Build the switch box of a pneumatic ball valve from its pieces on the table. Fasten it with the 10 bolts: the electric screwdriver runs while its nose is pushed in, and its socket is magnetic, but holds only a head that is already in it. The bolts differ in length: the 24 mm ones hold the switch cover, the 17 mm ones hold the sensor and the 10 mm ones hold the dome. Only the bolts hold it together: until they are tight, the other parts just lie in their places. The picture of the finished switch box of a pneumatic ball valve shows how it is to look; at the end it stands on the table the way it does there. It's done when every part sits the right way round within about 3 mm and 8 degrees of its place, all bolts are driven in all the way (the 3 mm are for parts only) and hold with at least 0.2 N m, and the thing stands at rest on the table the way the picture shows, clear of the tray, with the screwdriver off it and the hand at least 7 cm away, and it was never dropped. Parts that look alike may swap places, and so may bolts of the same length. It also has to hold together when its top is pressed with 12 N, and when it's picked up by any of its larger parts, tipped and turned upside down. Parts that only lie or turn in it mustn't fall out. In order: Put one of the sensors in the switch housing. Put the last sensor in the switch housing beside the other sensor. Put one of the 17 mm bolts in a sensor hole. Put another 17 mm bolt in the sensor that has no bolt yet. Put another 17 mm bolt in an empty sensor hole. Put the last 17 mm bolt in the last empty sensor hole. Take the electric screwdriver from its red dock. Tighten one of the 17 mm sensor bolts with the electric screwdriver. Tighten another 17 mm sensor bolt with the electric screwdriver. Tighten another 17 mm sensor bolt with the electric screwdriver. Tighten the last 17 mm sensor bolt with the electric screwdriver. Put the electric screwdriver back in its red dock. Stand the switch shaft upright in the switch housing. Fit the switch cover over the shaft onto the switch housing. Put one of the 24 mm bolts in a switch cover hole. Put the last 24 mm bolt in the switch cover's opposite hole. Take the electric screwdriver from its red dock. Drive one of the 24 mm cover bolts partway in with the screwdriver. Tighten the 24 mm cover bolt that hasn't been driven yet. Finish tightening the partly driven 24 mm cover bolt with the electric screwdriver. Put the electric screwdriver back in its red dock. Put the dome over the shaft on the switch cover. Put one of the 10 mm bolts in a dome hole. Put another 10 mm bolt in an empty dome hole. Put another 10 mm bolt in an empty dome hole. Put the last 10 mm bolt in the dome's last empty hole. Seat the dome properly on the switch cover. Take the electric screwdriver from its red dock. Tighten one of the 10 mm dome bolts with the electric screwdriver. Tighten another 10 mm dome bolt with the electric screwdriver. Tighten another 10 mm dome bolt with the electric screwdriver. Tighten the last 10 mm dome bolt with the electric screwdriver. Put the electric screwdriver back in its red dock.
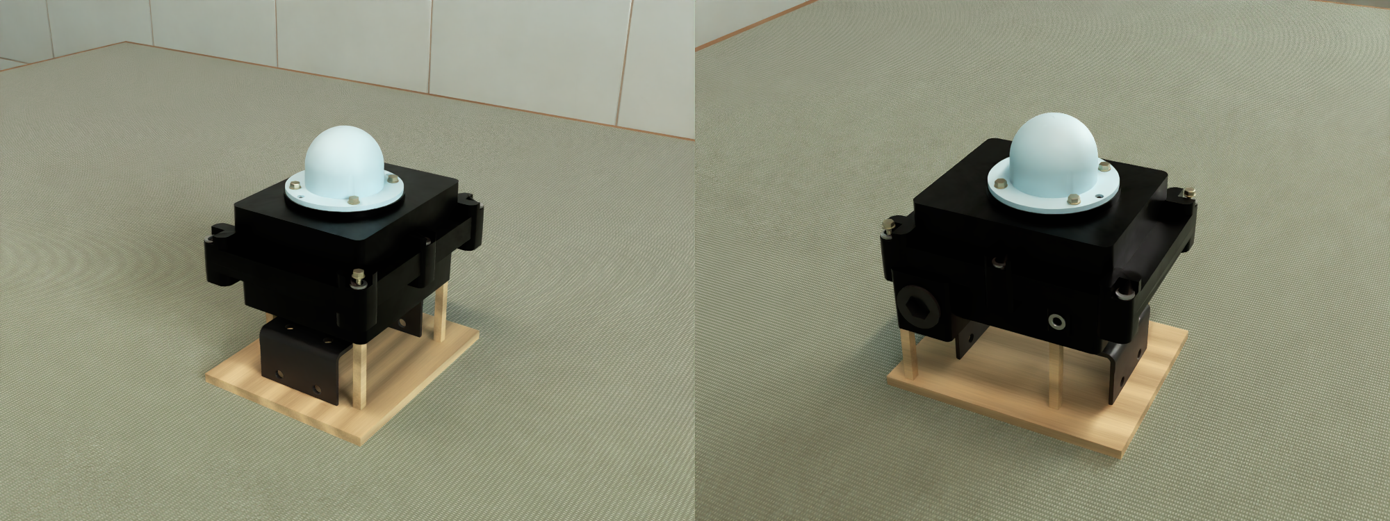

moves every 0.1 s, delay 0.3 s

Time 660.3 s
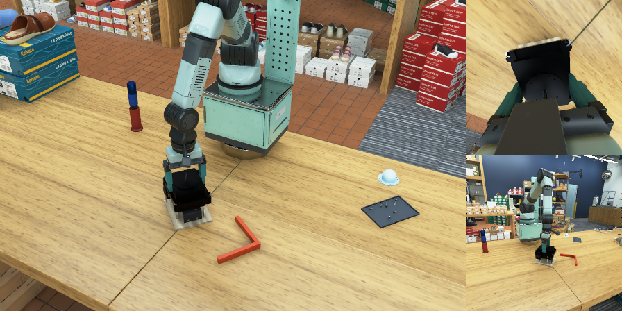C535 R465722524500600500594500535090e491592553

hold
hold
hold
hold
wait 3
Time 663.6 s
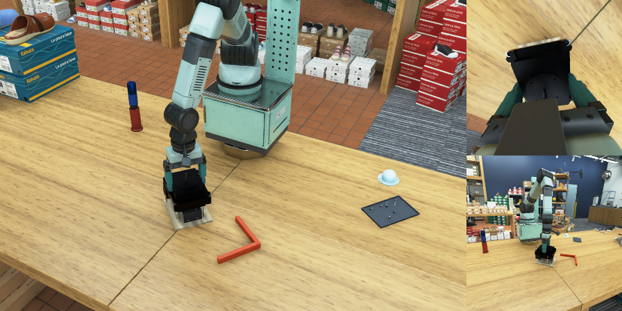C535 R465722524500600500593500536090e491592553

R500500499500500500514
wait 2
R500499500
R500497500
R500492501
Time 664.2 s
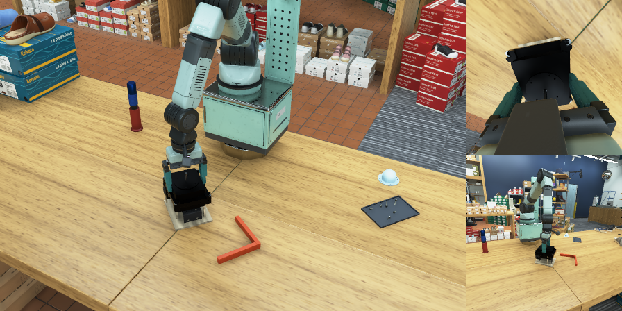C535 R465722524500600500593500536094e491592553

R500488501
R500484500
R500482499
R503481500
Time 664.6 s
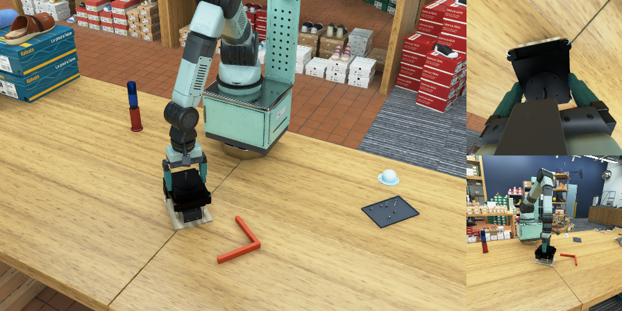C535 R465720524500600500593500536094e492590555

R505481499499500500500
R513485498496500501500
R523489497493499502500
R534494494490499502500
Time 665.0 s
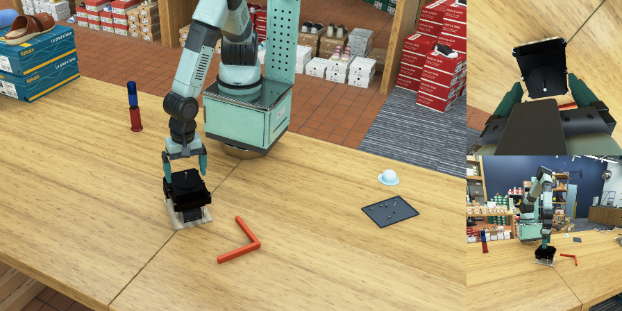C535 R465712524500600500593500536094e495585559

R543498492488499501460
R550500492487499501460
R554501492486500500460
R554503492487501499460
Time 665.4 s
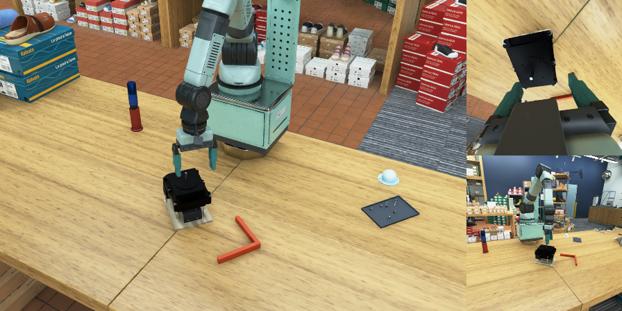C535 R474708523498599490593506536094e499580564

R554506494488501498460
R556508495488502498468e494509489
R553508495489502497500
R553508496490502496500
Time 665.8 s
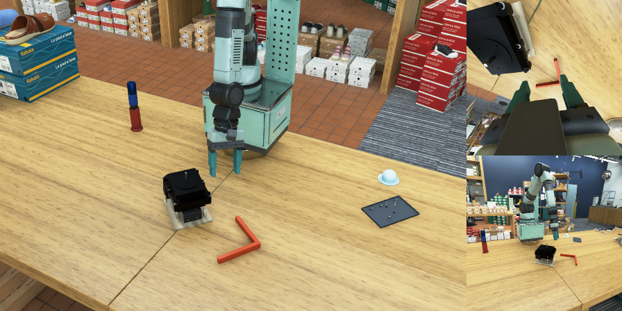C535 R500709519497595469593514534049e499578567

R550508498490503496500e514517479
R551510500491504495500
R553510500492504495500
R553510501493505496500
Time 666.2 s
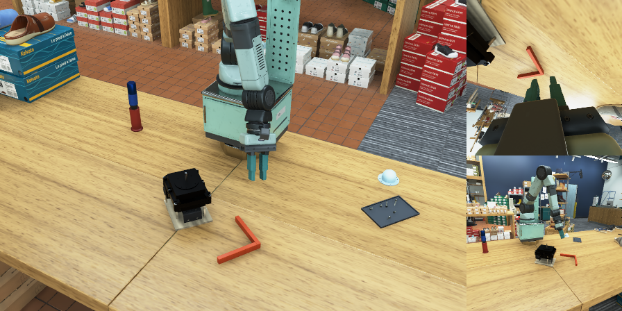C535 R520712517499590456594515529024e501582562

R553510503494505495500
R551510503495505495500
R552510503495506495500
R552511504496506496500e541522494
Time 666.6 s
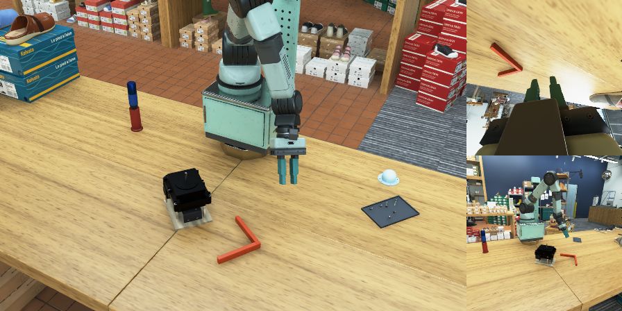C535 R545717518502583444597511520024e515593551

R552511505497506496500
R552511505498507496500
R551510506499507496500
R551511508499507497500
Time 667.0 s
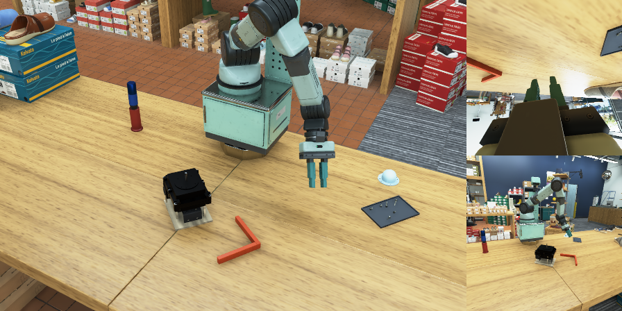C535 R568721519502579439599506511024e532603548

R550512510500507497500
R548514511501507498500
R548516512501507498500
R548517514502507499500
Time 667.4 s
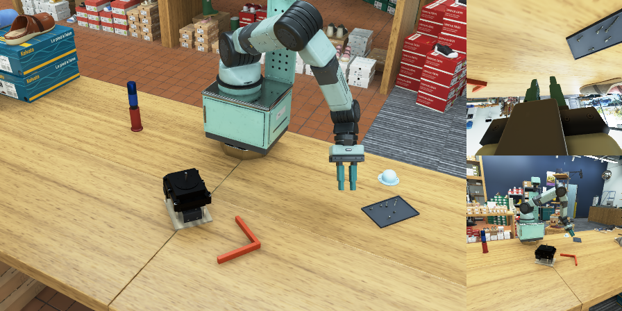C535 R587726522500578438600501501024e544611549

R548518514502507500500
R545518512503507500500
R538516509503506500500
R530513507502505500500
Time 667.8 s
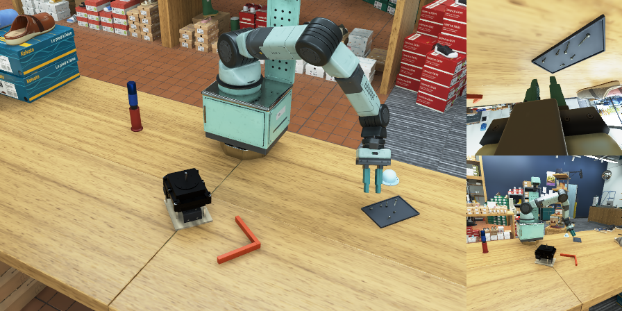C535 R608732527495579440600499490024e559623552

R520508505501503500500
R511504503
hold
R501500500
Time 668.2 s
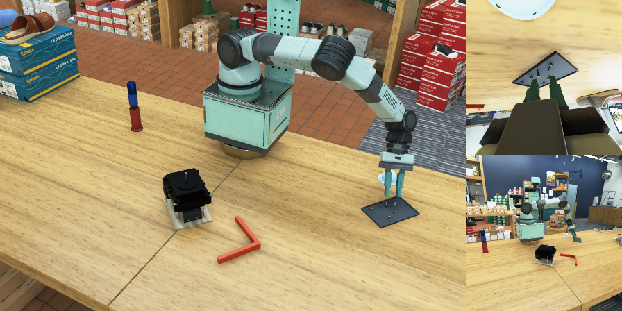C535 R625739531488582444598501480024e571637558

hold
hold
hold
hold
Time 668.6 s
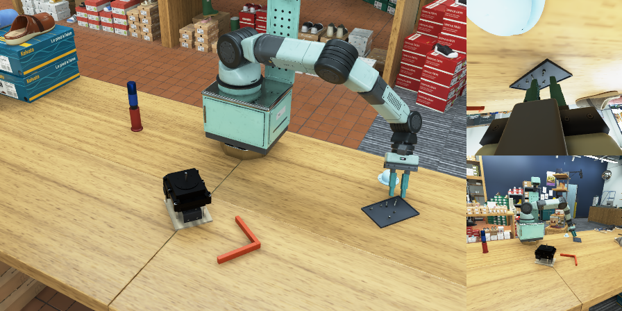C535 R627740532488582444598500480024e573639559

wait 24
R500501500500500500487
R501502499
R502504499500501500500
R502506500
R502508501
R502508500
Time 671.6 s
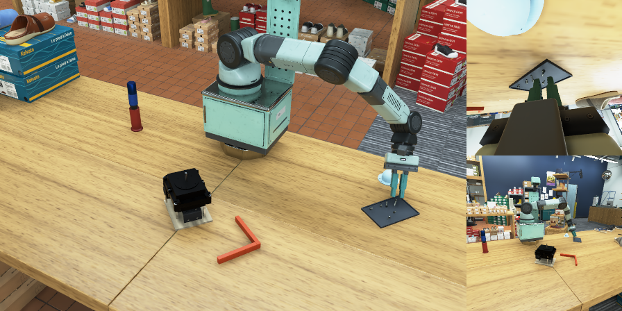C535 R628741532488582444598500479011e573640559

R501507500
R501504500
R500502500
hold
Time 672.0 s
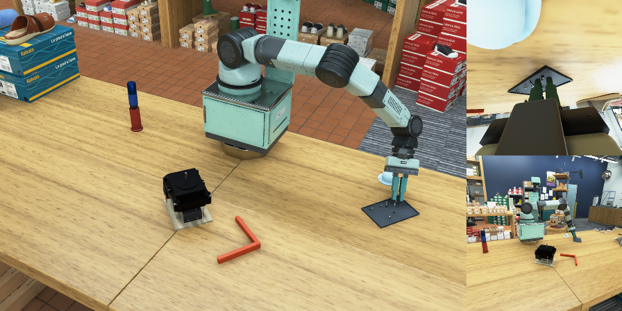C535 R628744532487582444598500479011e574643560

hold
hold
hold
hold
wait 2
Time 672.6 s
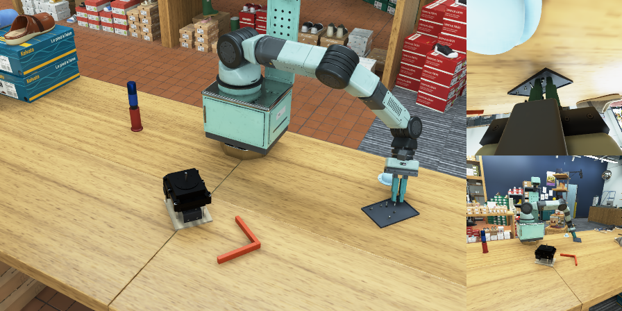C535 R628745532488582444598500479011e574643560

hold
R500500500500500500489
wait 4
R500497499
R501495498
R502494496
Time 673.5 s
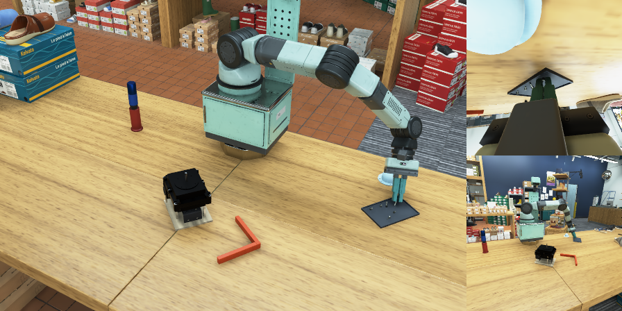C535 R628745532488582444598500479006e574643560

R502496494
R502501494
R502505496500499500500
R501506498
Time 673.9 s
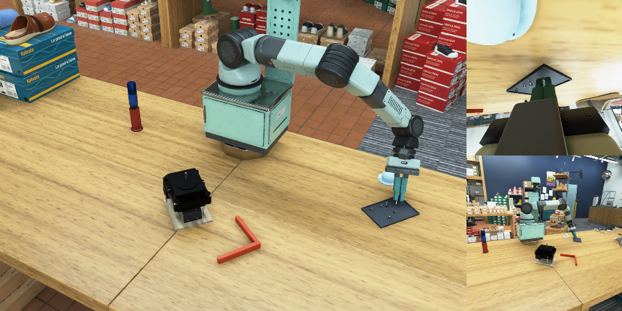C535 R629743530488582444598500479006e574642560

hold
R500502500
hold
hold
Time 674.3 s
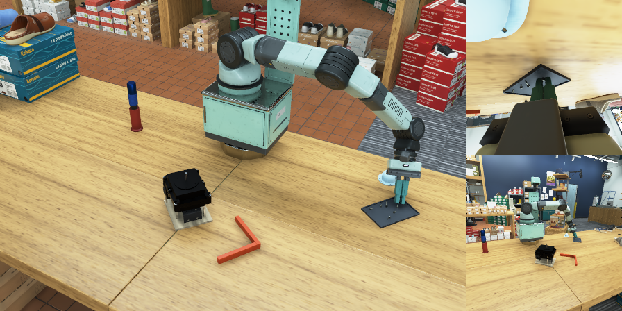C535 R629745529488582444598500480006e574644560

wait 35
R500500500500500500514
R500500500500500500505
hold
hold
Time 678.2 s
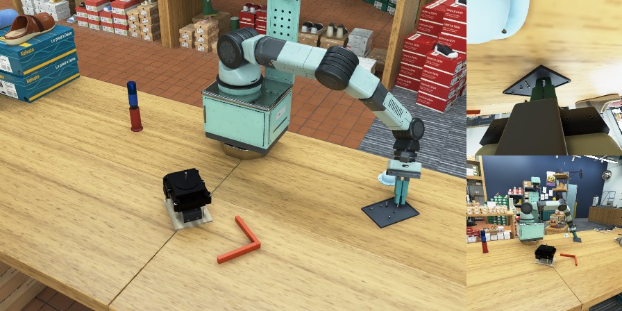C535 R629745529488582444598500480006e574644560

hold
R500498500
R500496500499501500500
R500494500497502501500
R501493501495504501500
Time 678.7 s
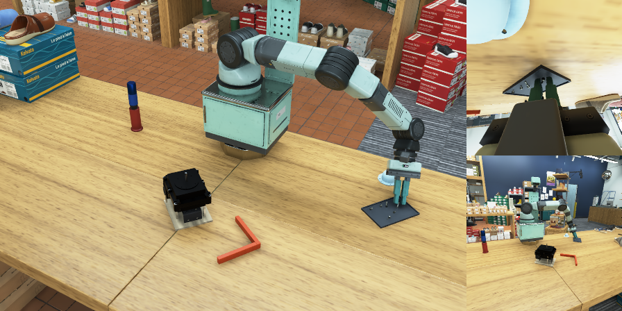C535 R629745529488582444598500480011e574644560

R501493501492507502500
R500494501489509503513
R499496501488510504500
R499497501487510505500
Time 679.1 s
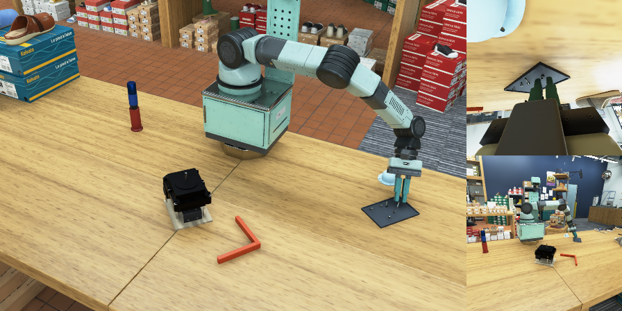C535 R630743529486580441597500477011e575644561

R499498502488509505500
R500498502490507504500
R500498501493505503500
R500499501496504502500
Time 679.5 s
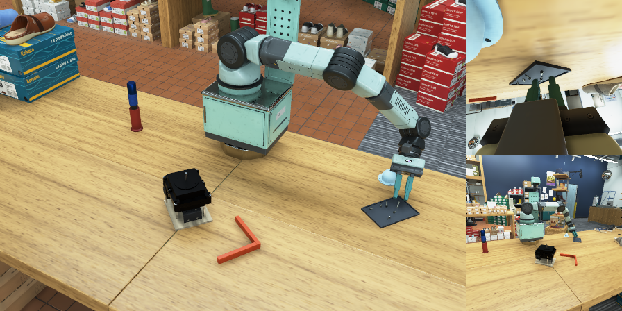C535 R629740530471566430592501461024e583652572

R500499500498502501500
hold
hold
hold
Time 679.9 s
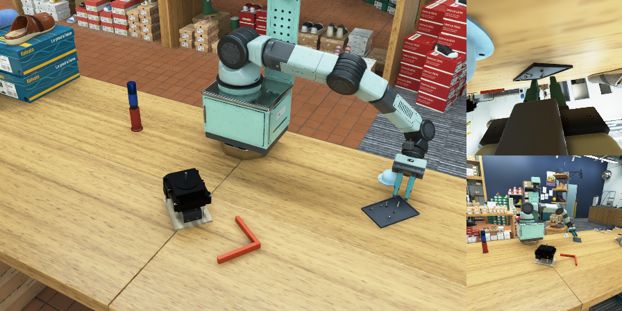C535 R629740530463558427589500455024e586657576

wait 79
R500500500500500500487
R500502500500501500500
R499504500
R498507499500502500500
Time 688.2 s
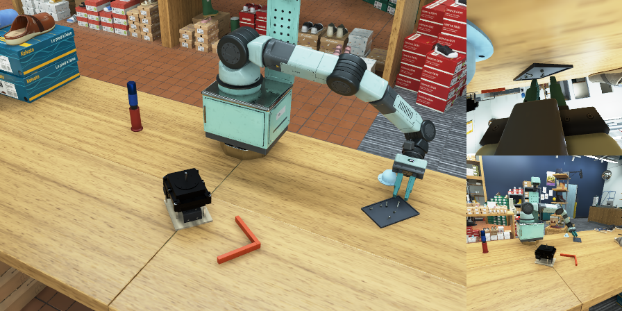C535 R629740530463558427589500455020e586657576

R499507498
R499508500
R500506500
R500504500
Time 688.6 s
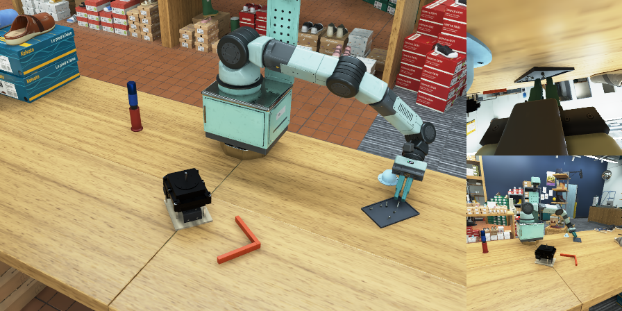C535 R629742530461558428588500453011e586660577

R500503500
hold
hold
hold
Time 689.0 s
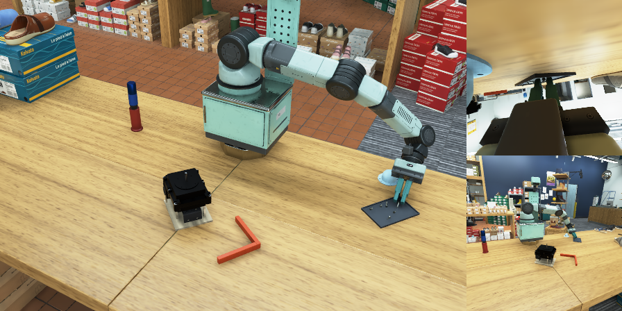C535 R629744530461558428588500453011e586662577

hold
hold
hold
hold
hold
R500501501501500500489
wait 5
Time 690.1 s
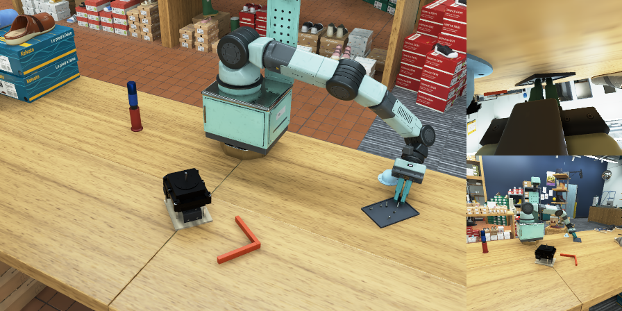C535 R629744530461558428588500453006e586662577

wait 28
R499499500
R497495499499499500500
R493491497498496499500
R487488496498493498500
R480486495497489498500
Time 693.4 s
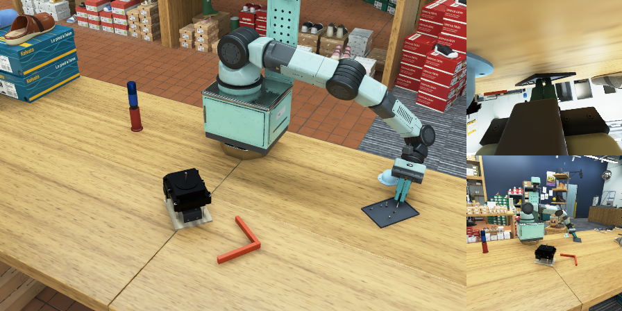C535 R629744530462558428588500453006e586661577

R474484494496486499500
R470484493496484499500
R468485494496483500500
R467485494497483501500
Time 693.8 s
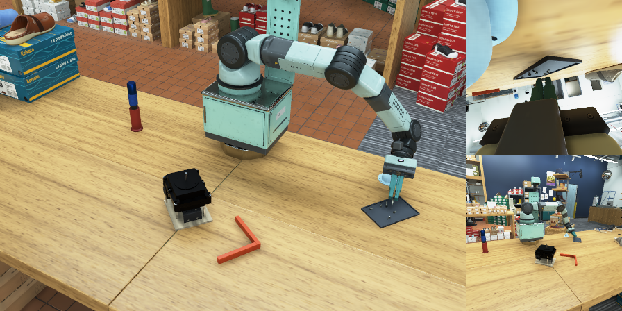C535 R622738528473555421594496465006e583649571

R467486494498483502500
R466487493498482504500
R467489494498482505500e479478487
R467491494499483505500e472484479
